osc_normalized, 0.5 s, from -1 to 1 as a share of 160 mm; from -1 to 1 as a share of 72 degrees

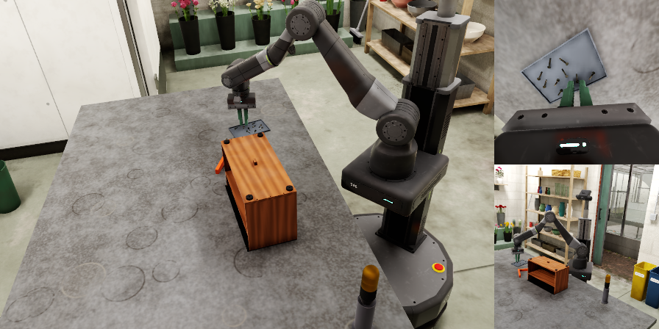R 179 -590 28, 0 -1 -100, 65 -76 1, 10. Base. Camera 1167 478 867, -55 -60 -59, -69 72 -8

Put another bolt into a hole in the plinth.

[0.016, -0.006, -0.064, 0.000, 0.000, 0.000, 0.82, 0.000, 0.000, 0.000]
